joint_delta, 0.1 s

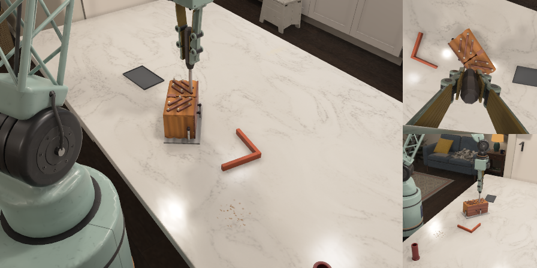R joints 12 23 124 0 33 19, 610 -119 252, 1 0 -100, 51 86 1, 28. Torso joints 111. Base. Camera -384 -426 822, 73 20 -65, 26 -97 0

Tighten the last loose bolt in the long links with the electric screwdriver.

R500498499500503492472 B500500500
